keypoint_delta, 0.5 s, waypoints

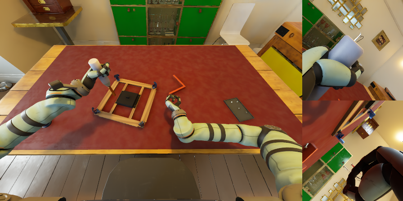R 131 437 320, 45 4 89, -89 6 45, 0, tips 15 35 90, 16 43 91, 5 38 53. L -141 251 298, 99 -10 8, 8 9 -99, 0, tips 31 -55 86, 16 -29 61, 5 -27 61. Base. Head 0 46. Camera 540, 0 84 55, 100 0 0

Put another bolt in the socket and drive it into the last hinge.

R500500500500500499500500499t500505497i501497499m500499501 L389492472495508555486510553t498491494i501492482m500490487 B500500500 E499500
